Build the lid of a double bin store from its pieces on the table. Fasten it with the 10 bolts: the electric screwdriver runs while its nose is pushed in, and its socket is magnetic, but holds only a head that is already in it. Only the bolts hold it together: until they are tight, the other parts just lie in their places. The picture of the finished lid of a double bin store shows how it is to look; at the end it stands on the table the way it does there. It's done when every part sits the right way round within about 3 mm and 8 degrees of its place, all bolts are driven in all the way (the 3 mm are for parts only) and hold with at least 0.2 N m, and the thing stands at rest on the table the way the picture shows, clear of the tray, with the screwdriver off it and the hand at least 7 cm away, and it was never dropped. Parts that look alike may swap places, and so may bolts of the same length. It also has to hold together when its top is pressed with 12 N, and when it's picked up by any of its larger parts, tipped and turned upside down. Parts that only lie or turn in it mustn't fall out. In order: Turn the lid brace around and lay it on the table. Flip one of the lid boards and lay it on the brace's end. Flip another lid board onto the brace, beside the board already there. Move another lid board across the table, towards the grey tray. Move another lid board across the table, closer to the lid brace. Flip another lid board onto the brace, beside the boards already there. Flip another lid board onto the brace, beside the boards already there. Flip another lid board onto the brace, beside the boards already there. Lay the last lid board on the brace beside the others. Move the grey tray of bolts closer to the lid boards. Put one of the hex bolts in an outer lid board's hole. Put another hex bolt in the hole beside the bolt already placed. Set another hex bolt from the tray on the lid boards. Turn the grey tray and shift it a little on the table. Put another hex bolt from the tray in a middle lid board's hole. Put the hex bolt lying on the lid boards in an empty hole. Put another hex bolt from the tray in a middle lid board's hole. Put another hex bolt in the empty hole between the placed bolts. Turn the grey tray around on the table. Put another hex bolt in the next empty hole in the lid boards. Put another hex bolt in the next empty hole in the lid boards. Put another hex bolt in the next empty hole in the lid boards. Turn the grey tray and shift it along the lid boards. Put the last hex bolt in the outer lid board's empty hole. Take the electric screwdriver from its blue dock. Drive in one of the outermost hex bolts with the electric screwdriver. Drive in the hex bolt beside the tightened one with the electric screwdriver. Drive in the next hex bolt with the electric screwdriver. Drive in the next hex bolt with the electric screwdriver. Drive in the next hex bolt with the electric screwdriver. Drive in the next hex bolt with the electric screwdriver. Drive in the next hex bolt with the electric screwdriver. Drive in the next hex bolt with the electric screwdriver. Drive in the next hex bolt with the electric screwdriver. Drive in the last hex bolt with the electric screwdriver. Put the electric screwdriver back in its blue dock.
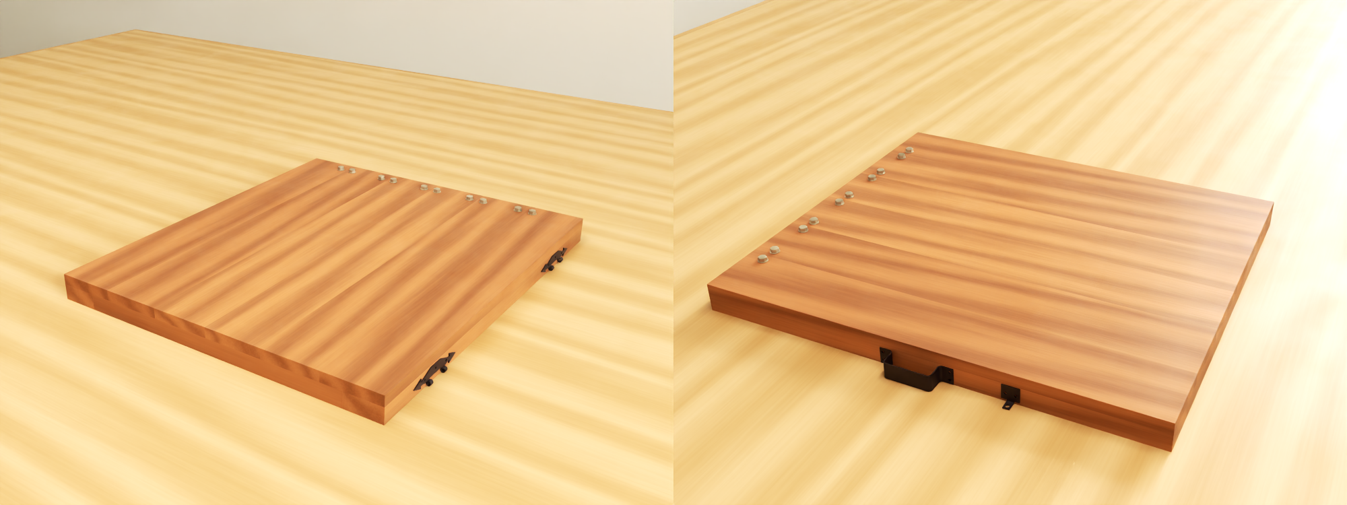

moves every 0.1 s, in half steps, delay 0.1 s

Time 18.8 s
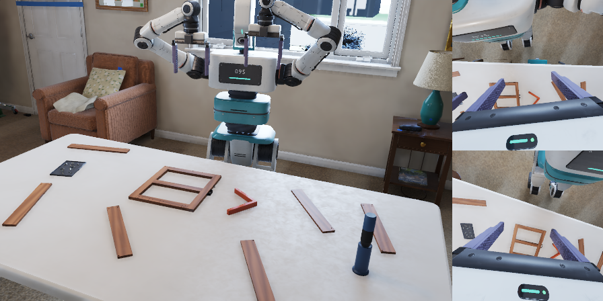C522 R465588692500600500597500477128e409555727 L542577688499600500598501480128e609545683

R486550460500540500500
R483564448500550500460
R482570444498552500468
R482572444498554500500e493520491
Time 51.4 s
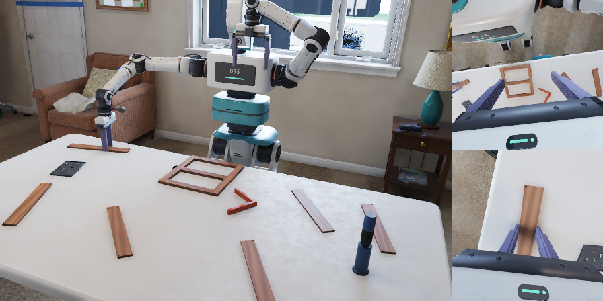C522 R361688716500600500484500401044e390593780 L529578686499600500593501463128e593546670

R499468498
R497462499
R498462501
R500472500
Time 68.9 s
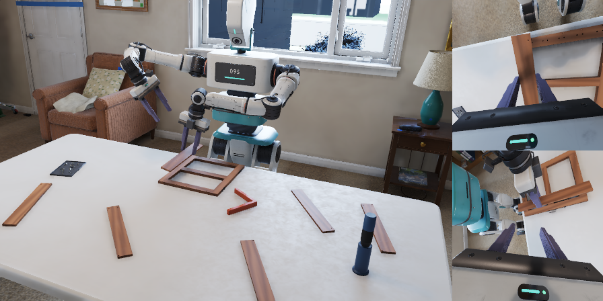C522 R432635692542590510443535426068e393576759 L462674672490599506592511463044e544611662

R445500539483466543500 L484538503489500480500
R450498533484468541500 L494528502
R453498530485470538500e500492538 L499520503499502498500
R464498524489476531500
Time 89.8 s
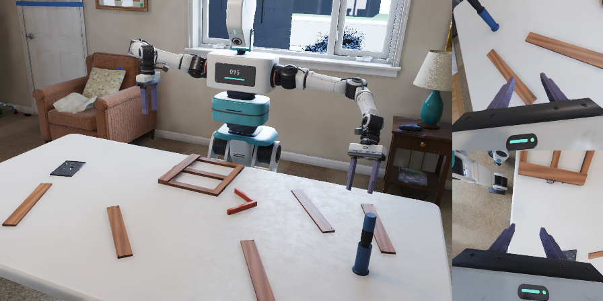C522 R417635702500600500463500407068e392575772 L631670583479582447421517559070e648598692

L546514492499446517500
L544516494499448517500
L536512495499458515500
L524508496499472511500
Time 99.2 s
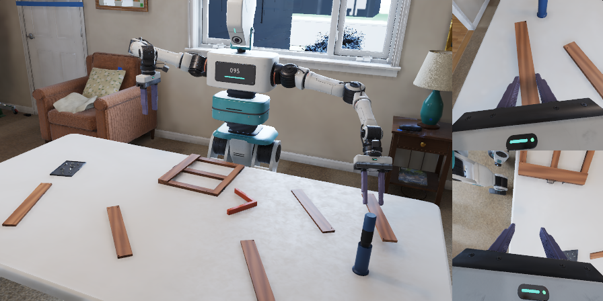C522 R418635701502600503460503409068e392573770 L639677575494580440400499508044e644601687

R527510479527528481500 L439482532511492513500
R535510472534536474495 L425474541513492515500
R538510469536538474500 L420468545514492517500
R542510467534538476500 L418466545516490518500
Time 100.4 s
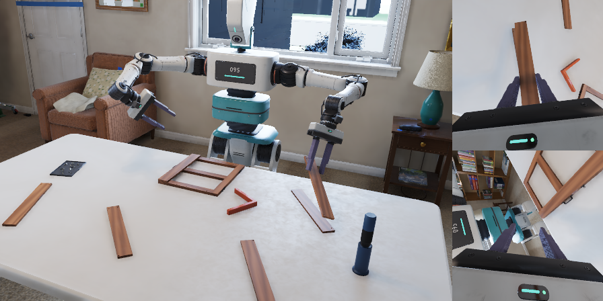C522 R445639678576553538443582500066e407587724 L585657603472589465409464479044e646596690

R538504456538540473500 L414466540514492518500
R538506454538542473500 L419470541516490516500
R537504452538542473500 L416466540516490518500
R538504450538542473500 L410464542517490520500
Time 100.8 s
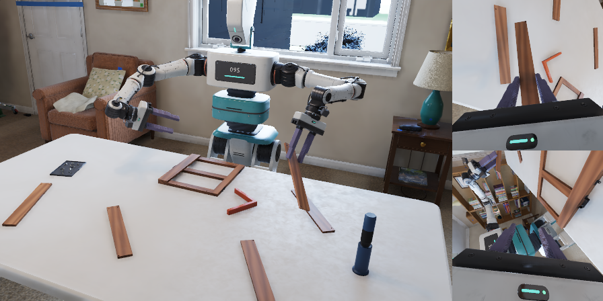C522 R452640669592529526463586536066e410597721 L569650611464589472415456469044e644597686

R538504448538542473500 L407466545517490520500
R534504449538540473500 L409466544514490518500
R532506450536540474500 L415464542514492518500
R531508448534540476500e478518530 L417466544516492518500e479502473
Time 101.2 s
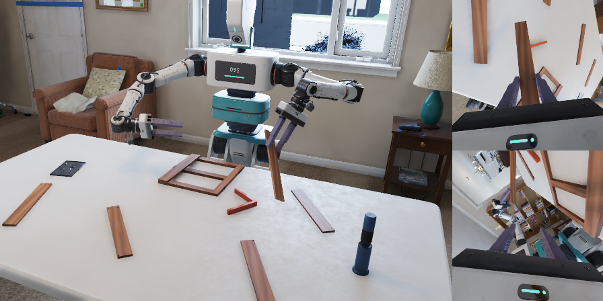C522 R460641657600504501496575566066e409607723 L549643621454586479425449457044e639599680

R529508446536538476500 L414466545516490518500
R525508454532534477500 L409466544514490518500
R517506467522526484500 L412466545514490518500
R509502482512516492500 L414466545514490518500
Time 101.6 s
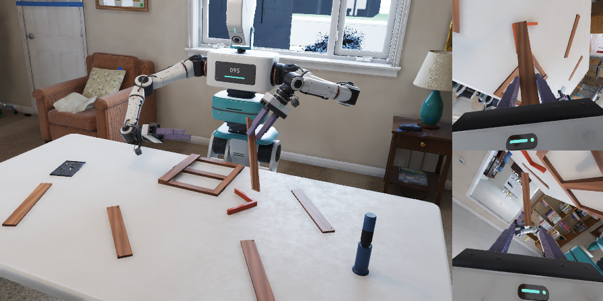C522 R467643646595489472530552580066e405612730 L527634632442581486437446444044e632601672

R502500493 L412468545516490518500
L412468545516490518500
L411466543514490518500
L412464539514490518500e452502467
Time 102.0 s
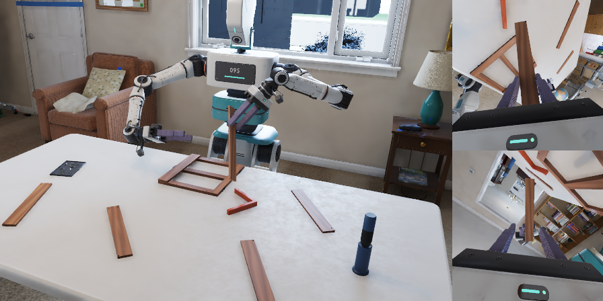C522 R467643645594489469533550580066e405612731 L510628641434575491448446434044e624603666

L411464537515490520500
R500500500 L415464536514490518500
L422466538514492517500
L435470534513492515500
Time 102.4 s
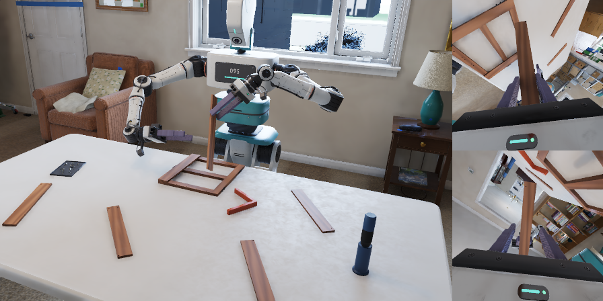C522 R467642645594489469532550580066e404612732 L490620650425566493461448424044e612603659

L452478526510494511500
L469488516505496509500
L488496508
hold
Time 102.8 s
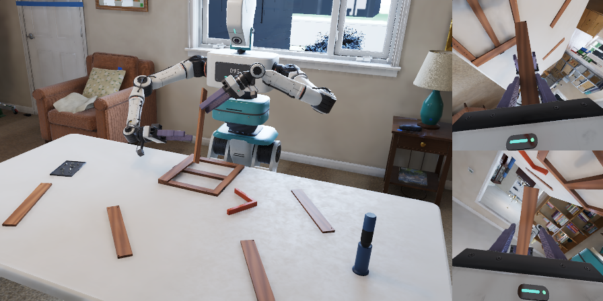C522 R467642645594489469532550580066e404612732 L481616655421561494468450420044e604604656

hold
hold
L499498498
hold
hold
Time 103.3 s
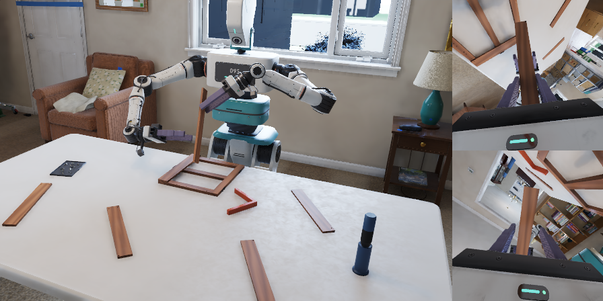C522 R467642645594489469532551580066e404612732 L481616654421561494468450420044e604604656

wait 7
R509498495
R518498492502500499500
R529498486
R536498482501500502500
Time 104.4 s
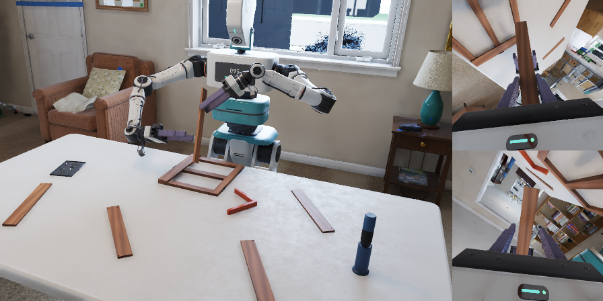C522 R469642644594489469532550580066e405613731 L481616654421561494468450420044e604604656

R537498484e512492484
R530496488
R520498491
R511500494
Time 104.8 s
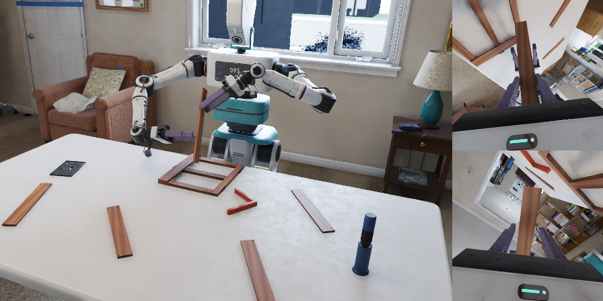C522 R476642641594490469532550580066e407612727 L481616654421561494468450420044e604604656

R506500498 L500500500
hold
hold
R500500500500500500465
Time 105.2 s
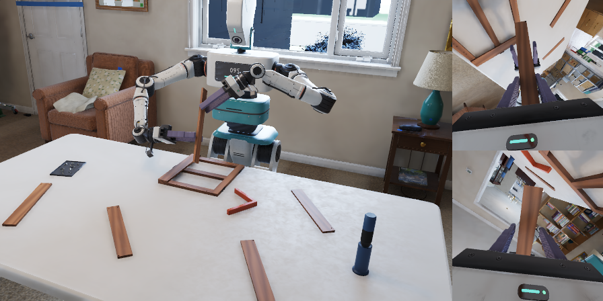C522 R478642640594490469532550580066e408612727 L481616654421561494468450420044e604604656

hold
hold
hold
hold
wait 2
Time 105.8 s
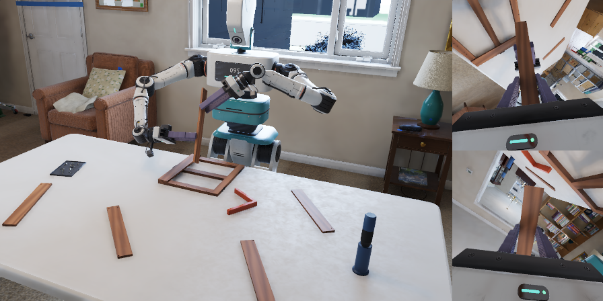C522 R478642640594490469532550580044e408612727 L481616655421561494468450420044e604604656

hold
hold
R500500500500500500500
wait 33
L500500500500500500524
hold
hold
hold
hold
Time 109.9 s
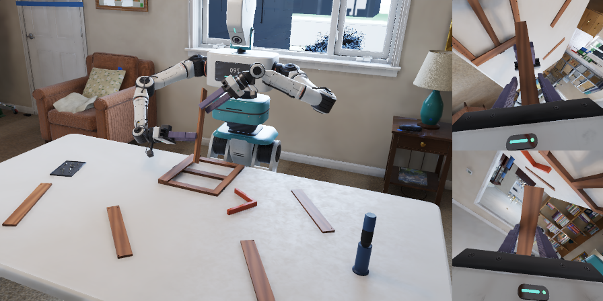C522 R478642640594490469532550580044e408612727 L481616654421561494468450419067e604604656

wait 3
L502498499
L513492500
L527482500
R501502502501500502500 L545468502499504498500
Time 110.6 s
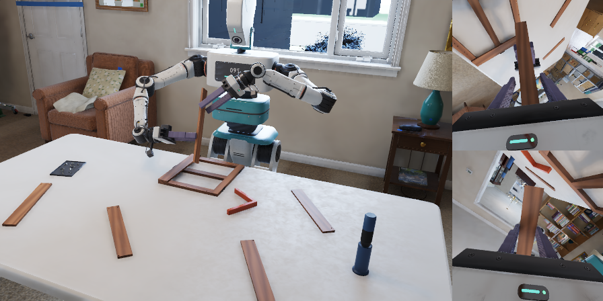C522 R478642640594490469532550580044e408612727 L483615654421561494468450419068e607603657

R501506502500498506500 L555462501500510494500
R499514503497492518500 L559470494502524487500
R499524504493486532500 L558480483502538480500
R496534508493480544500 L555484476498550475500
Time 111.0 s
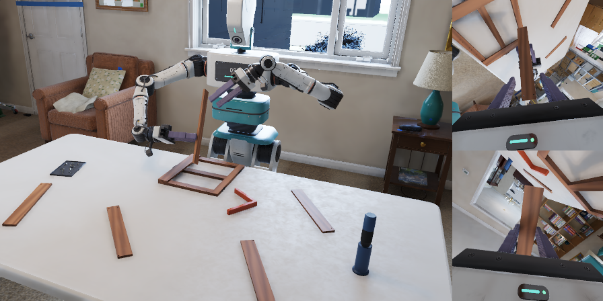C522 R478643641596496471527553581044e408610726 L494608654424565501458452423068e612600658

R491540511493478551500 L553486475495556472500
R489542512492476553500 L550488473493554473500
R489544510491476556500 L551492471491552473500
R487544511491476557500 L553490468488554475500e443444487
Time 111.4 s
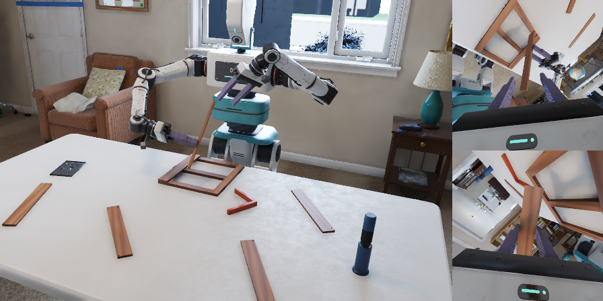C522 R476652643594530486492561579044e411600720 L506605648443578526424462448068e603594655

R482542510491476557500 L553486464484556476500e450424495
R480538509491476556500 L555484461480556477500e457416503
R482536508492476553500e525458481 L554484459476554478500e463416510
R482538508492476553500e526468483 L553484456473554481500e475410519
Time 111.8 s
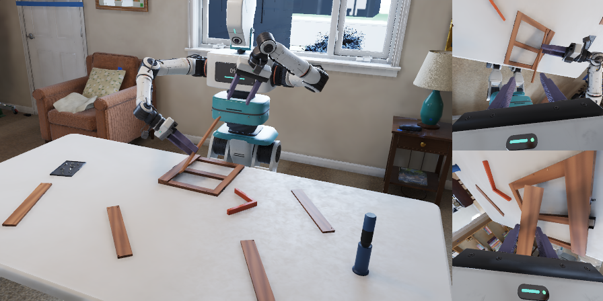C522 R473661645574567498452555569044e416587715 L517602641471589535404473488068e592579653

R481538506491476556500e530466482 L552484452472556486500e483410526
R478538505491476557500e536468480 L555482451471556488500e494428527
R478536505491476556500e541470478 L555482451470556493500e505448523
R478534505492476553500e539480479 L551482450472556497500e518456524
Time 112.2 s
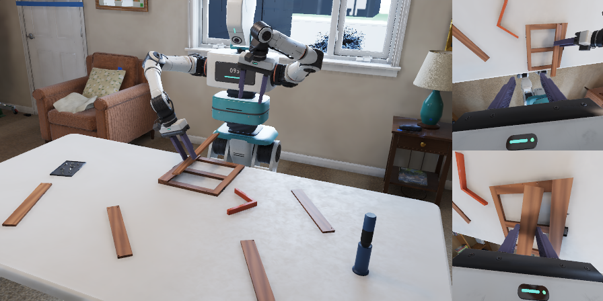C522 R468670646540592504422531554044e423580711 L529598631494597523407486534068e588562658

R480532502493480549500e534494481 L548486455472556498500e529460526
R486534502493486536500 L543502469475558502500e546472525
R492532502496490520500e517512488 L541522489484558503500
R496524499499496509500 L542546514492556502500
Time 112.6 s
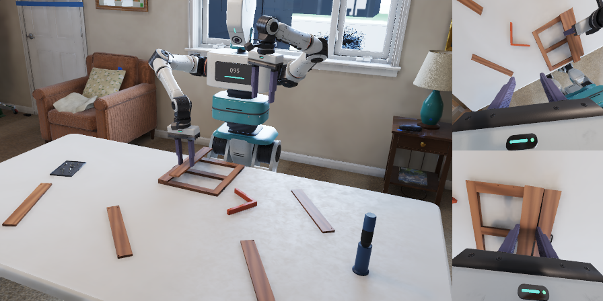C522 R464678647503600501408502539044e431578706 L541597621500600502434499576068e598554664

R498520501e497522497 L543564535498556501500
L546572544500560500500
L547574548500562500500e577542517
L546576546500562500500
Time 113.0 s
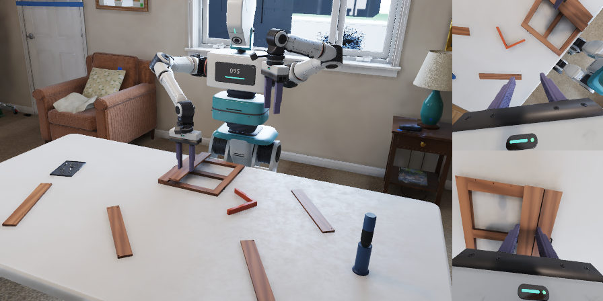C522 R464682647501600501408500538044e431581706 L550609627500600499469501595068e611561666

L546578544502560499500
L546576544502560499500
L545568540502556499500
L533552531502540499500
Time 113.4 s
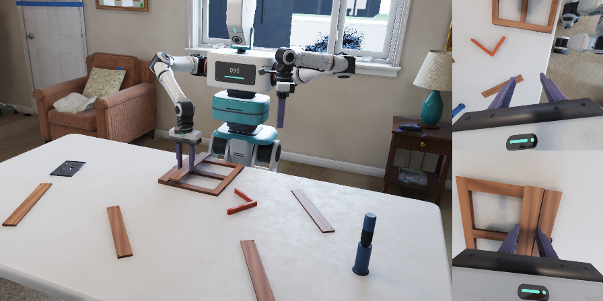C522 R464682647501600501408500538044e431580706 L561628638500600499521501598068e629574672

R500500500 L519534521502526499500
L507518510
hold
L500500500500500500500
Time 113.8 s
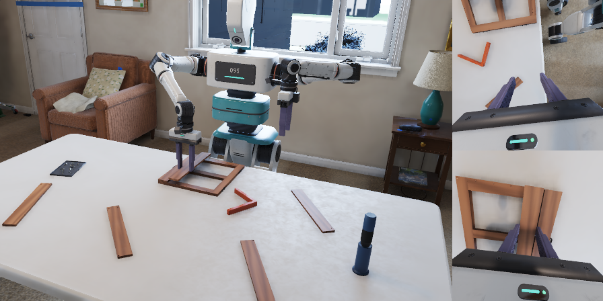C522 R464682647501600501408500538044e431580706 L565635642500600499537501593068e632577674

hold
hold
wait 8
R500500500
R498504501
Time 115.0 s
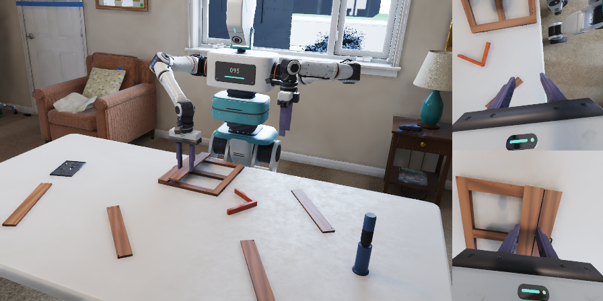C522 R464682647501600501408500538044e431580706 L565635642500600499537501593068e632577674

R496508501501498502500
R494510502
R494512502
R496510501
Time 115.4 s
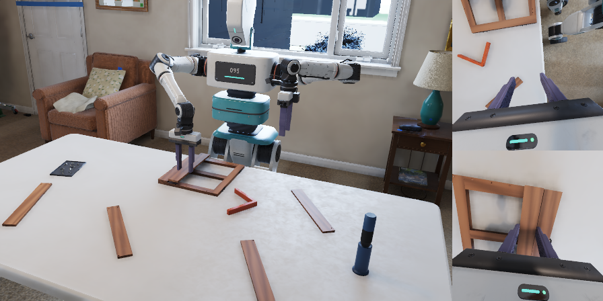C522 R463684647500600501407499538044e431582706 L565635642500600499537501593068e632577674

R496508501
hold
R498500501
R498498501
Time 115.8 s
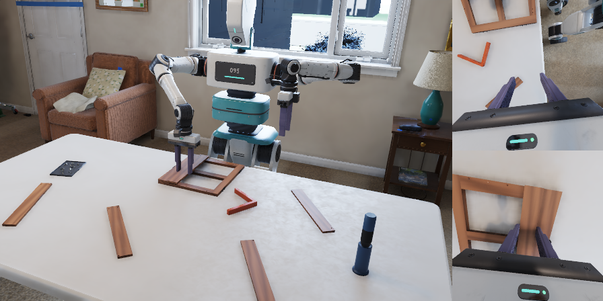C522 R462685648500600501407500538044e431582706 L565635642500600499537501593068e632577674

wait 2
R498500501500500500515
R498500501500500500509
hold
R498500501501500502500
hold
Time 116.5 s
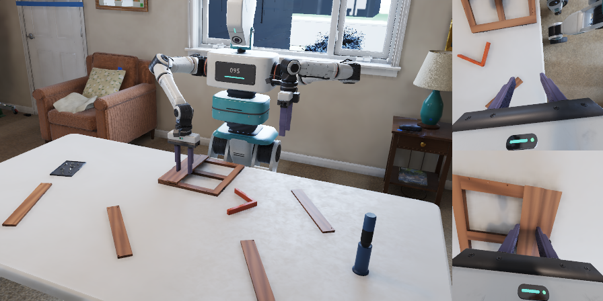C522 R462685648500600501407500538050e430582706 L565635642500600499537501593068e632577674

hold
hold
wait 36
R500498500
R500490500
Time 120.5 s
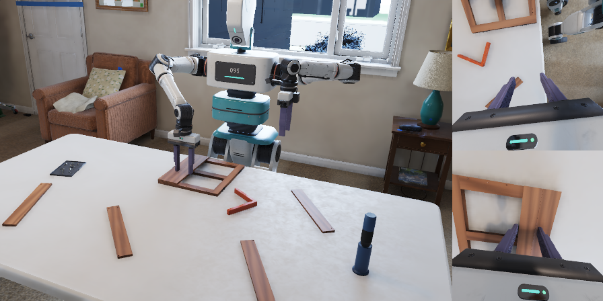C522 R462685648499600501407499538053e431582706 L565635642500600499537501593068e632577674

R500480500
R503470501
R503466501
R500470500
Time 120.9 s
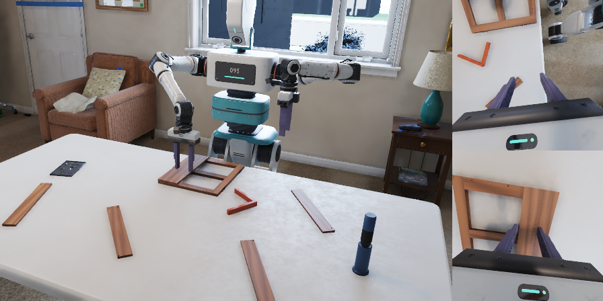C522 R462681648499600501407499538053e430580706 L565635642500600499537501593068e632577674

R500480500
R500488500
R500496500
hold
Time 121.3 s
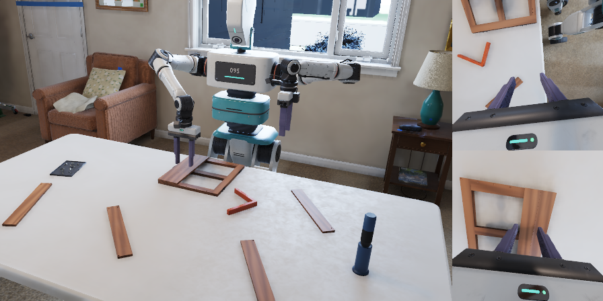C522 R462676648499600501407499538053e430577707 L565635642500600499537501593068e632577674

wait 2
B500500499
R498500501 L497500499 B500500495
R491500505500502500500 L491500497500502500500 B500500489
R482500510500504500500 L482500496500504500500 B500500481
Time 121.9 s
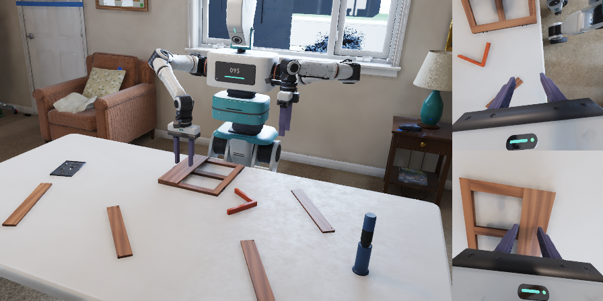C522 R461676648499600501408499538053e429577708 L564635642500600499538501593068e632577674

R477500512500506500500 L475500496500506500500e481484487 B500500474
R476500515500506500500 L473500495500506500500 B500500468
R478500515500506500500 L474498495500506500500 B500500462
R481500517500506500500 L476500495500506500500 B500500456
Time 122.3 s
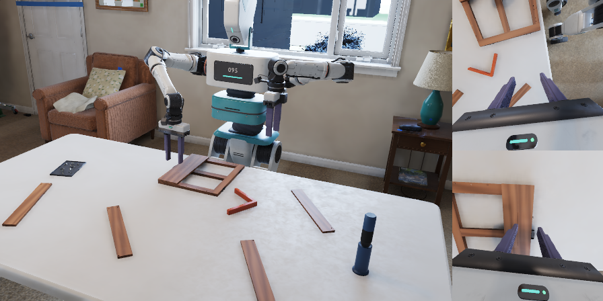C522 R447676658499600501414499550053e420575722 L548635638500600500550500587068e616574660

R481500517500506500500 L477500497500506500500 B500500451
R481500516500504500500 L477500498500504500500 B500500445
R484500516500504500500 L478500501500504500500 B500500440
R486500516500504500500 L479500501500506500500 B500500436
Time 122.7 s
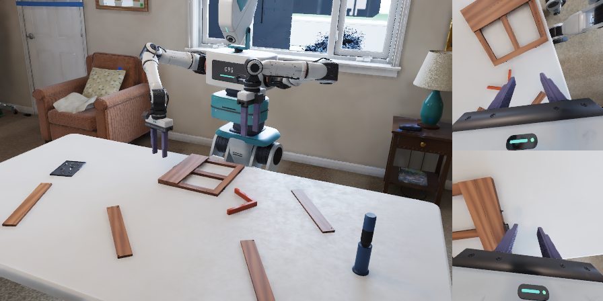C522 R427676676499600501425499566053e412574745 L522635636500600500566500575068e593573645

R487500516500504500500 L481500501 B500500432
R489500516500504500500 L482500503498504501500 B500500428
R492500515500504500500 L485500504498504501500 B500500425
R494500514500504500500 L487500504 B500500422
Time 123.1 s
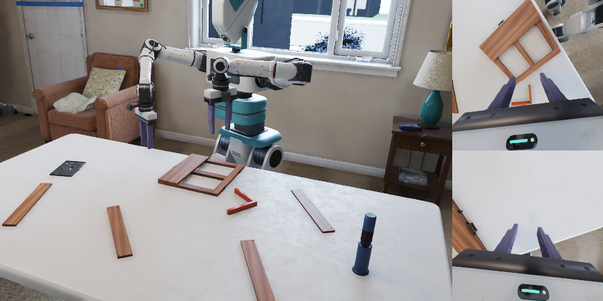C522 R411676700500600500441499581053e409574766 L495635641500600500581500559068e570572636

R495500511 L489500503500502500500 B500500420
R497500510501502498500 L491500505 B500500419
R500500507 L492500504500502500500 B500500418
R500500504500502500500 B500500417
